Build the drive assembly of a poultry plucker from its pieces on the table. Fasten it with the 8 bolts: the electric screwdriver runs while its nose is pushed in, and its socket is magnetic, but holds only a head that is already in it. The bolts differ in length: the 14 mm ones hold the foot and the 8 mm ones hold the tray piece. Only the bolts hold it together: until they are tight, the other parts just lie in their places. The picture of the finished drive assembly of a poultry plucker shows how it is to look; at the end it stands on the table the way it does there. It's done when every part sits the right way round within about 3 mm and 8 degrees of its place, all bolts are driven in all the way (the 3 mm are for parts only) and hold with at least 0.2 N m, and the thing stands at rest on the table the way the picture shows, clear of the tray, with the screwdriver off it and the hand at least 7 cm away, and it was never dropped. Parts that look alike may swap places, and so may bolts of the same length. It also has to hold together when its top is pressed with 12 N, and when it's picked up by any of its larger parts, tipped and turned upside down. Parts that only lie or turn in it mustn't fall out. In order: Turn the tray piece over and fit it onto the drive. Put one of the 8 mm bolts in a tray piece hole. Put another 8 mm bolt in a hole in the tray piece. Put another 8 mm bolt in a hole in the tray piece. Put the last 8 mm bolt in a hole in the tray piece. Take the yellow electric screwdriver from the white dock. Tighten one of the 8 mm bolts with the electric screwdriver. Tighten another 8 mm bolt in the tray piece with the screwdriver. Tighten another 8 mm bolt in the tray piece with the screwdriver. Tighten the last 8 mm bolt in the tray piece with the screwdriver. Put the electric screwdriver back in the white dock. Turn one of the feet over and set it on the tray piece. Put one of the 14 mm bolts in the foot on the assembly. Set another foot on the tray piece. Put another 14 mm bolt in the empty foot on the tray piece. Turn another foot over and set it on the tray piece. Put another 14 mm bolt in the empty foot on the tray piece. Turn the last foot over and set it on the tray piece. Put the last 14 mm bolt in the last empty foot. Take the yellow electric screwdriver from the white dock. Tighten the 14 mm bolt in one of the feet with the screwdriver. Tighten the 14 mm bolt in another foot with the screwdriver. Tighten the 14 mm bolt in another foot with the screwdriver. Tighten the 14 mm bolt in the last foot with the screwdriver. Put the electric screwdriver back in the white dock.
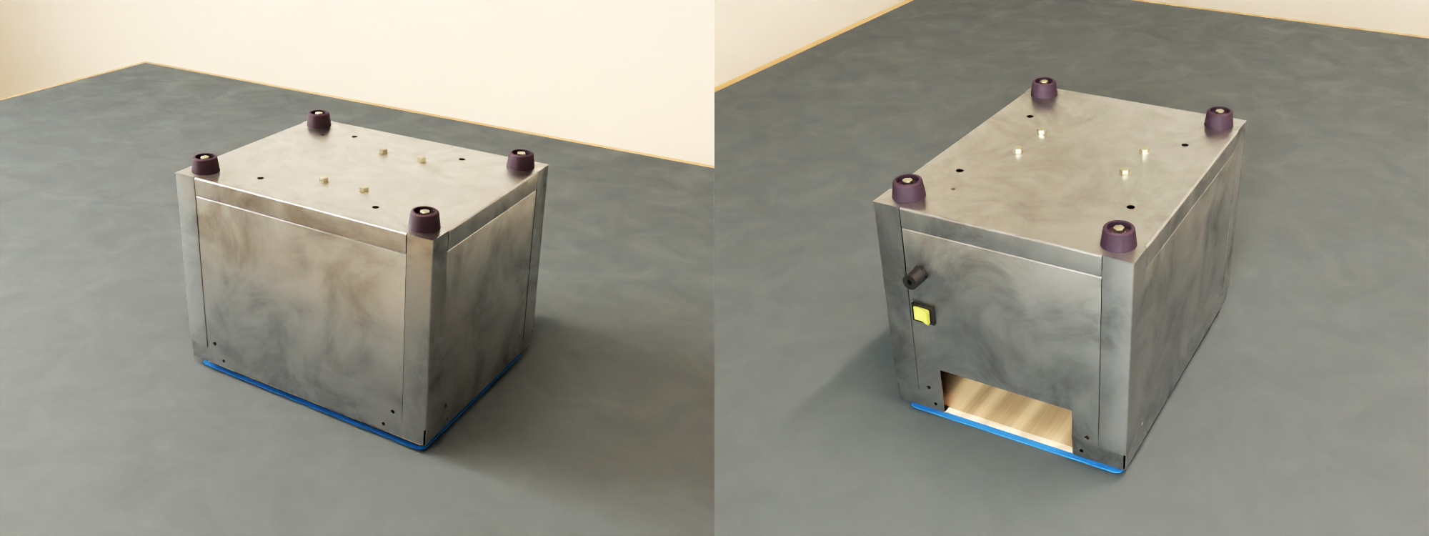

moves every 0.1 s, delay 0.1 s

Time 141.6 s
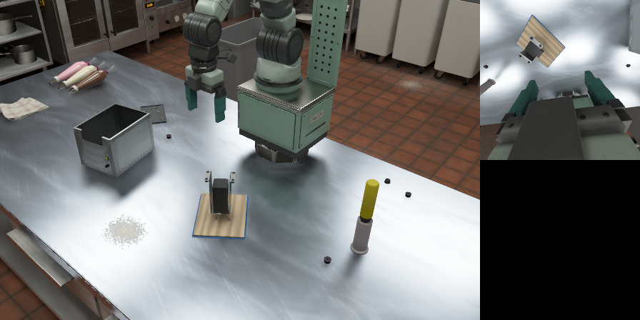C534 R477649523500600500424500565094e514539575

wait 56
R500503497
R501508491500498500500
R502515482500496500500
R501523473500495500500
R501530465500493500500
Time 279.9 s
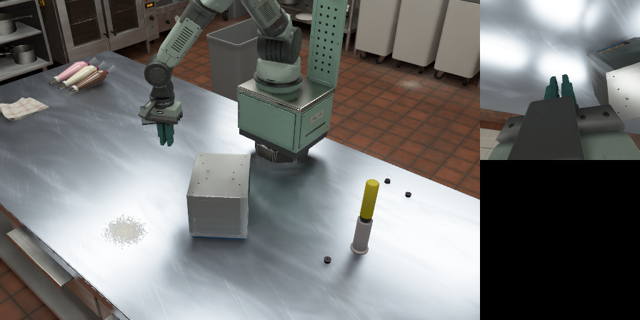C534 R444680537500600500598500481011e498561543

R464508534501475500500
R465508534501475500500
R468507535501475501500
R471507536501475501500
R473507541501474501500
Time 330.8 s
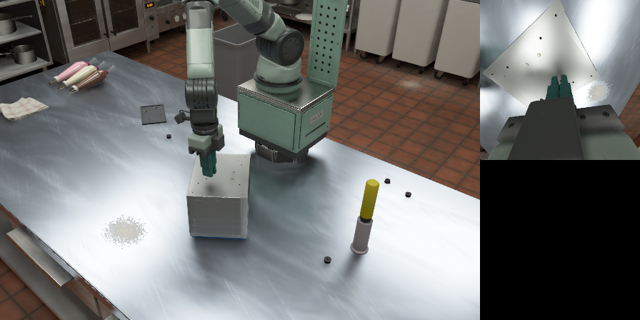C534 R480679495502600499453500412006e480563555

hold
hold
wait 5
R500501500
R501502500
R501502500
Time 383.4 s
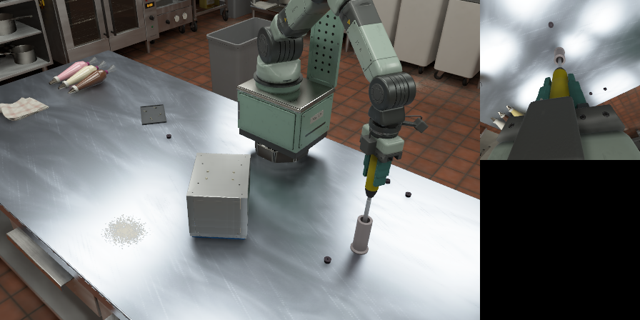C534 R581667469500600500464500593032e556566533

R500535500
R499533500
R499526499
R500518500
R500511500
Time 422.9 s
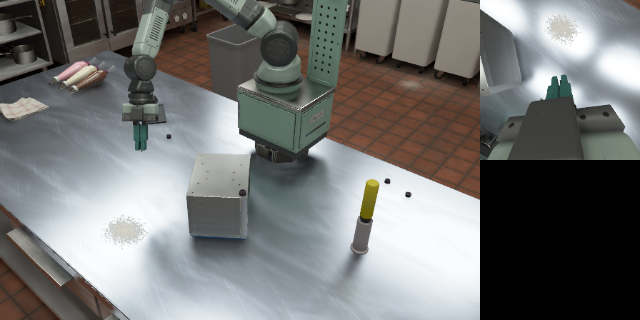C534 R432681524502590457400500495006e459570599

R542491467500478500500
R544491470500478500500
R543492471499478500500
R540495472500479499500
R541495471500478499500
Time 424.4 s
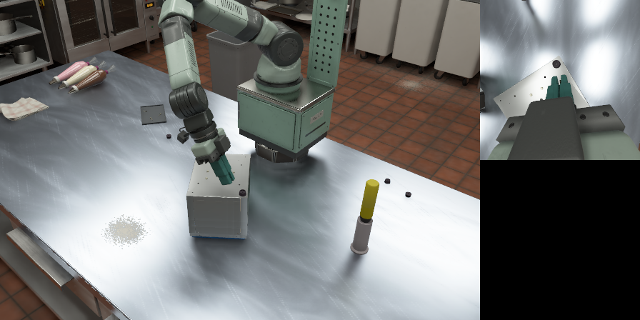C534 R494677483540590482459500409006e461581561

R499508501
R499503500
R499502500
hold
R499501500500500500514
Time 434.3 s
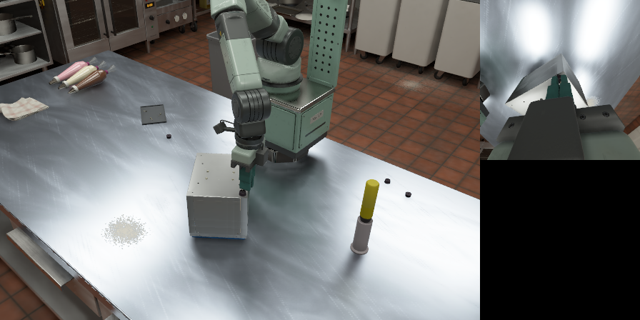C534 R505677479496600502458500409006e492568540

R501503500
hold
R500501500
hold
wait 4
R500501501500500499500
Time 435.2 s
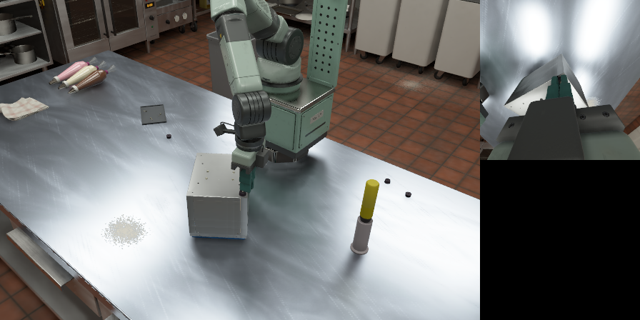C534 R505678479496600502458500409006e492568539

R500503501
R500504500
hold
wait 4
R500500500
R500499499
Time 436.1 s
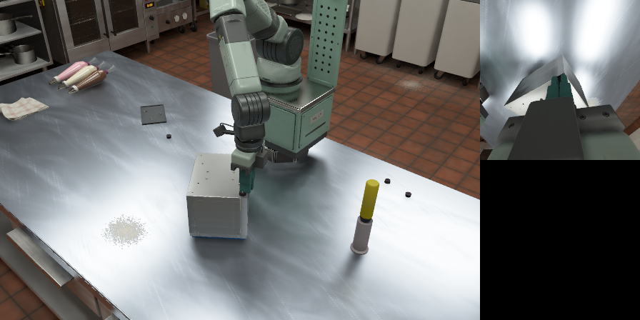C534 R505679479497600502458500409006e492568539

hold
R500500500
R500501500
R500501500
R500501500
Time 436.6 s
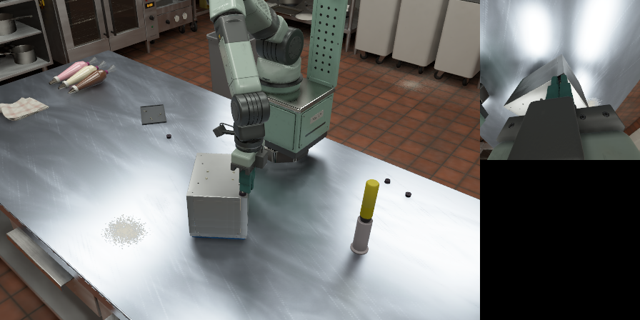C534 R505679479497600502458500409006e491568539

R500501501
hold
R499501501
hold
hold
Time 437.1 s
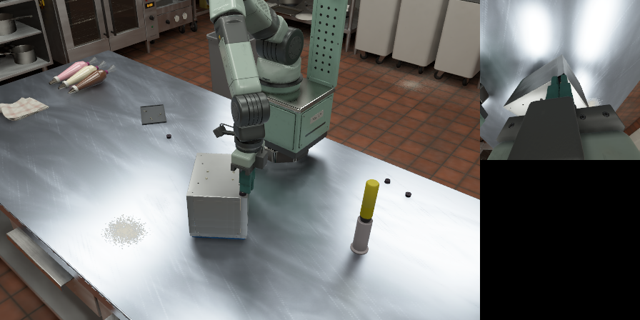C534 R505680479497600502458500409006e491569539

R500500499
hold
hold
R501500499
hold
R501499500
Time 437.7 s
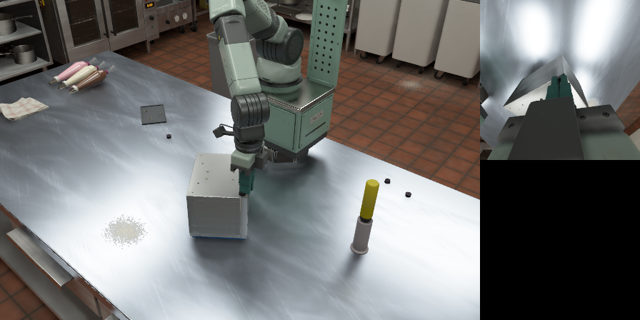C534 R505680479497600502458500409006e492569539

R500499501
hold
R499501500
R499502500
hold
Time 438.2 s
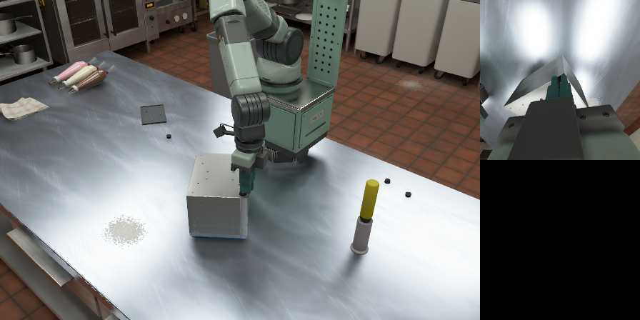C534 R505679479497600502458500409006e492569539

hold
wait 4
R500501500500496501500
R500502500500491501500
R500503501500484501500
R499503502500478500500
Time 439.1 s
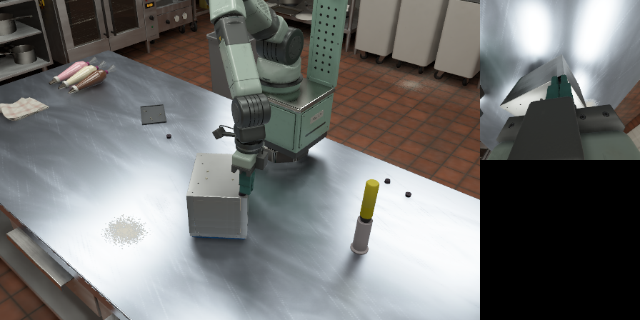C534 R505680479496600501466500406006e491569539

R499502503500474500500
R499501503500472500500
R500502502501472500500
R500502502501472500500
R500502502500472500500
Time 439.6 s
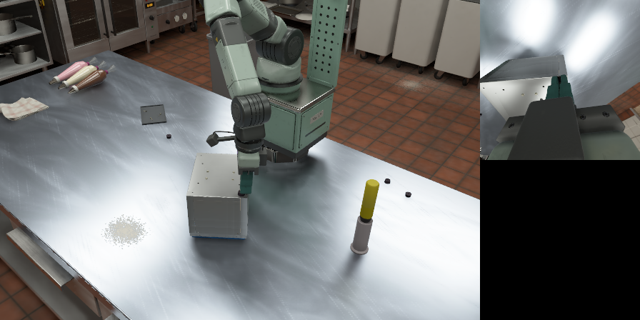C534 R504681480495600500515501401006e487571540

R501503503500472499500
R501503503500472499500
R501503503500472500500e486508504
R499503504501472500500
R498502504501472499500
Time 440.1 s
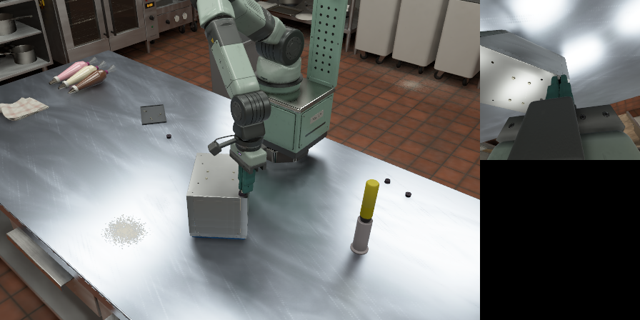C534 R504681481496600497558500419006e482572542

R498502504501472499500
R497502503501472500500
R496503503501472500500
R496503502501473500500
R496503502501473500500
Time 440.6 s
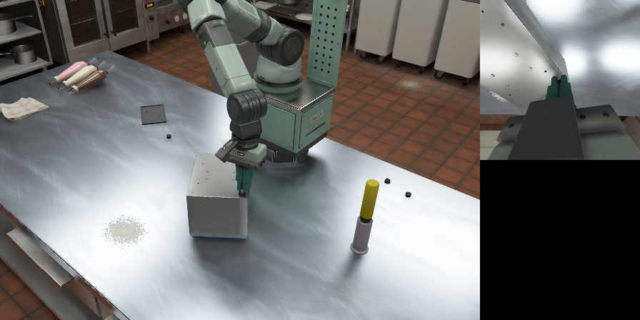C534 R503681482498600496591500459006e476576545

R497503501501472500500
R497503500501473500500
R498503500501475500500
R498504500500480500500
R499504501500487500500
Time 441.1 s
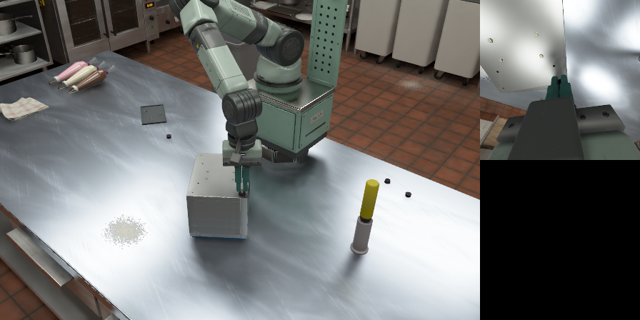C534 R502681483501600496599500512006e470580548

R500503501500501500500
R501503501501515500500
R503503501501531500500e509494494
R504503501501545500500
R504503499500553500500
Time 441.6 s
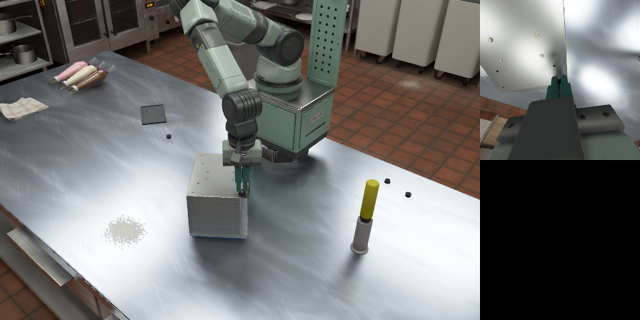C534 R502681483500600495600500496006e472579547

R504503498500555500500
R504503497501557500500
R503503496501557500500
R502503496500558500500e519494489
R502502495499558500500
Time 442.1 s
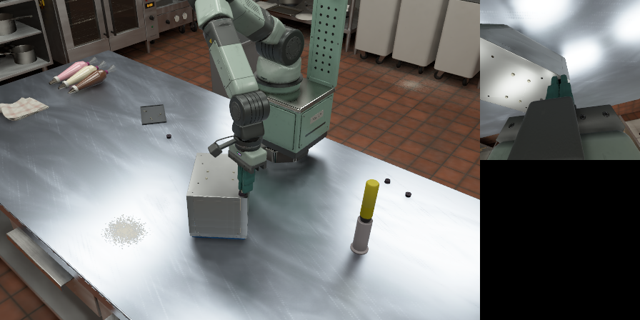C534 R504681481496600498552500415006e483572542

R501502495500557500500
R500503495500558500500
R499503495500558500500
R498502496500557500500
R497502497500556500500
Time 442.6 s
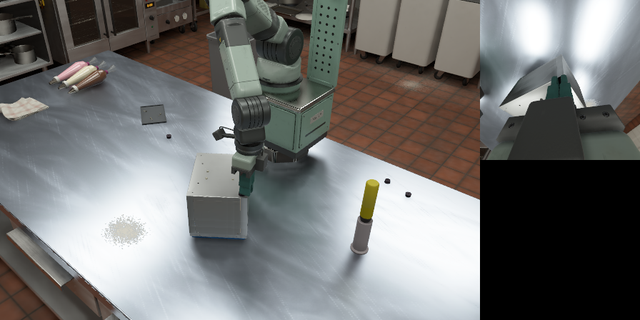C534 R505681478496600502452500412006e492569537

R496502497500557500500e511499495
R495503498500558501500
R495503499500558501500
R495503500500557501500
R495503501499556500500
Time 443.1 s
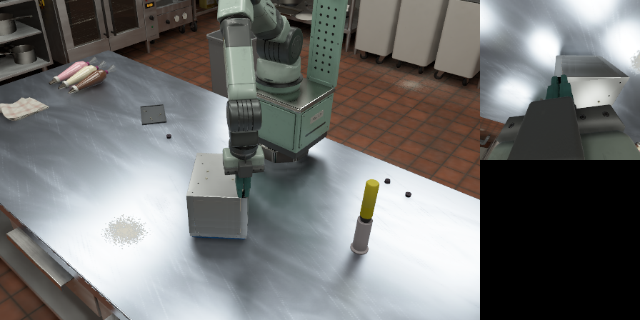C534 R502681477500600505400500496006e499568535

R496503502499556501500
R496503503500556501500
R497503504500557501500
R498503505500557500500
R499503505500558501500e513495499
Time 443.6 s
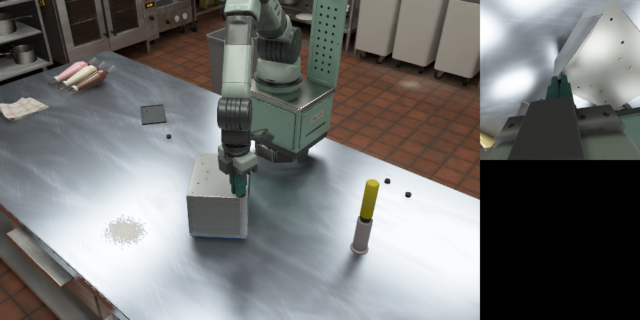C534 R500681478504600502454500589006e508565534

R500503505500557501500
R501503505500556500500
R502503505500557500500
R503502505500558500500
R503502504500557500500
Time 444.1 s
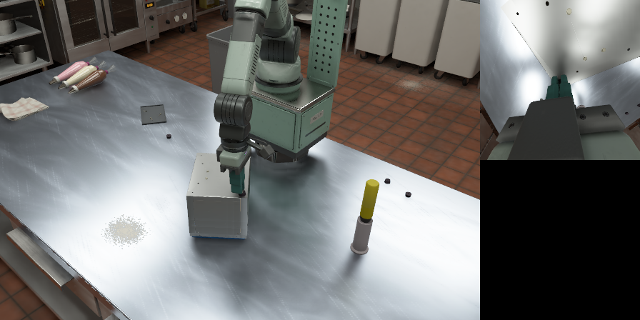C534 R500681481504600498543500590006e514562535

R504502503501557500500
R505501502501557500500
R505502501500556501500
R506502500500556501500
R505502499501555500500e534509491
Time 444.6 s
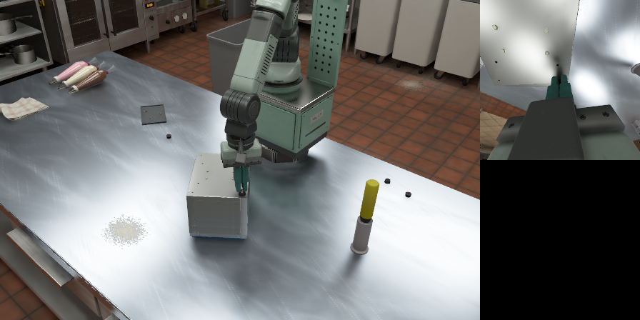C534 R502681483500600495600500509006e528562533

R505502498500551500500e543516488
R504502498500541500500e543518489
R503502499500529500500e536519490
R502500499500516500500e525514494
R501499500
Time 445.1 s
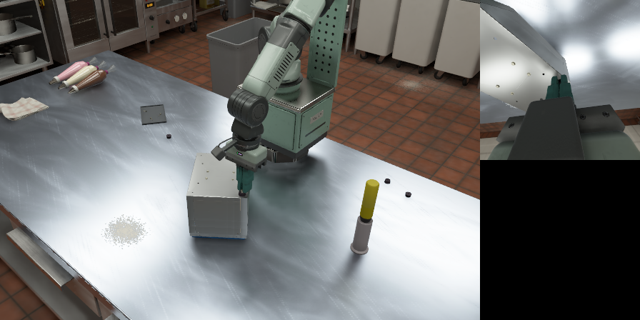C534 R504681482497600496574500433006e550570528

R501498500501502500500e509505499
R501497500
Re506502500
hold
hold
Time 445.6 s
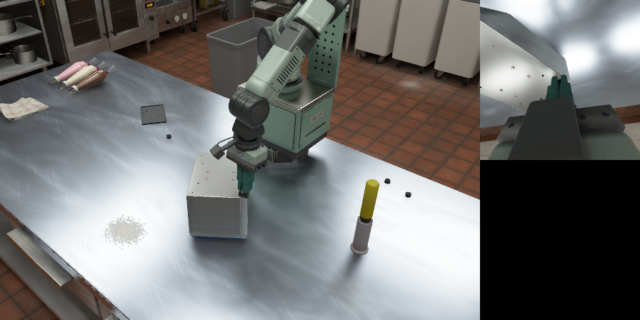C534 R504681482497600497572500431006e552571527

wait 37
R501497500500500500514
R501497500500500500505
hold
R500499500
hold
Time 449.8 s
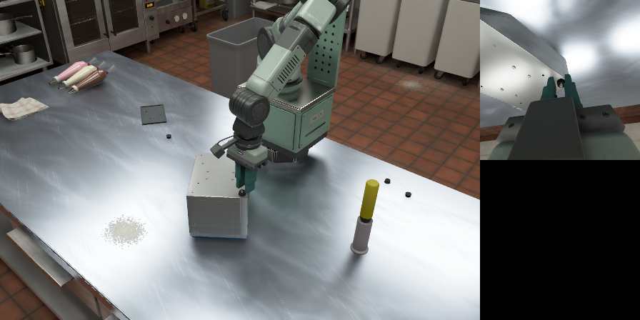C534 R504680482497600497573501431017e552571528

hold
R500496500e503500501
R501489499500499500500e509499503
R508484500500493499500e512496507
R521487502500483499504
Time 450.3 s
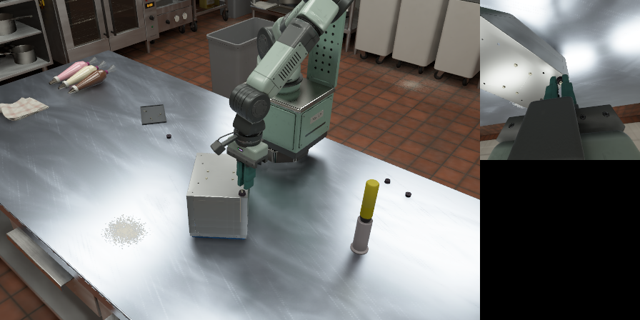C534 R505677482497600497574500432011e554571529

R533493504501475499503
R541501505501469499500
R544508504501466500503
R545511504501466500500
R545510504501466500500
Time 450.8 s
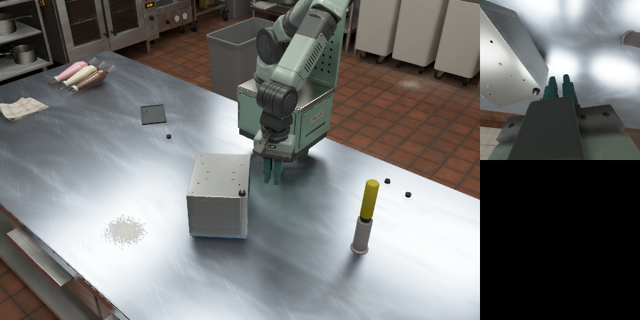C534 R526677484499600498599500484015e561565537

R544509505502466500500
R545509506502465500503
R546509506501465500500
R543509507501466500500
R541511509502466500500
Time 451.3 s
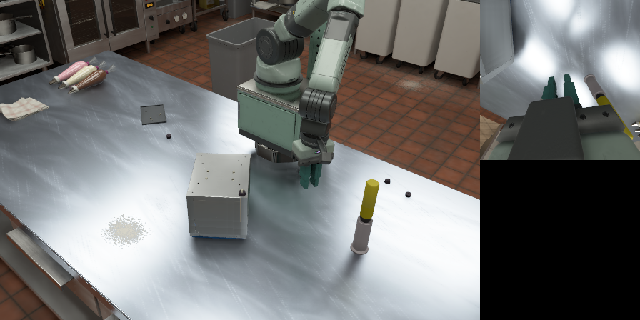C534 R548682487499600500591501541018e566564540

R541512511501465500503
R540512514501465500500
R539511516501464501500
R537510517501464501500
R536511517501465501503
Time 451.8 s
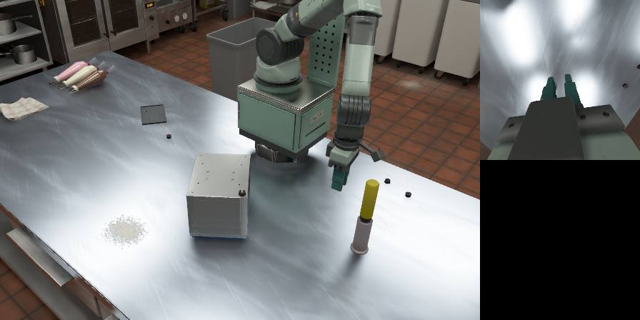C534 R571688496497600501540500591021e574565545

R535512519500465501500
R535513522500465501500
R534512523500465501500
R534512527500464501500
R532513530500465501500
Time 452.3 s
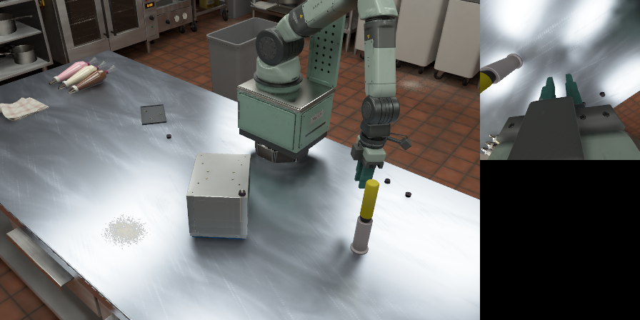C534 R590695508494600499476500597024e581567549

R530514532500465501504
R529514532499466501500
R529513532499466501504
R528513531499466501500
R527514530499466501500
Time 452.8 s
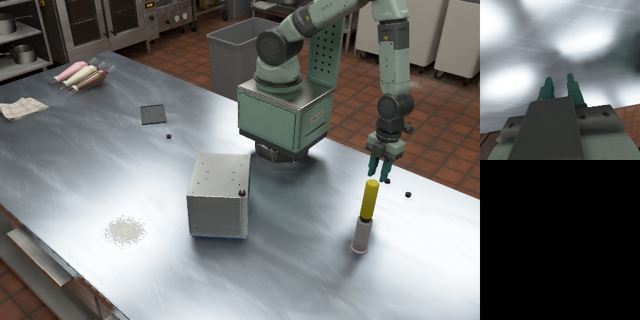C534 R605702525495600493422500563029e591569557

R527514530499466500500
R522511526500472500500
R511504512500486500505
R503501503e499500498
R503502504500496500500
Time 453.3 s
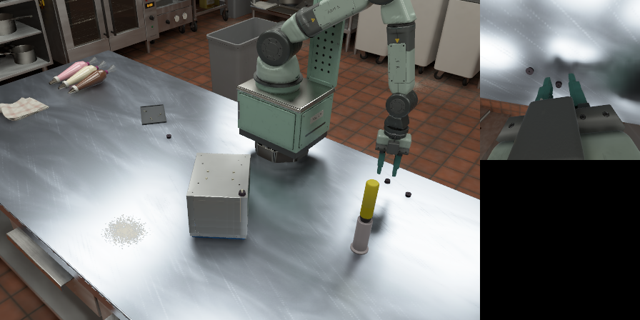C534 R614707535497600491404500529034e596572562

R509507513499486500500
R513511519499480500500
R510512516500485500500
R505510509500492500503
hold
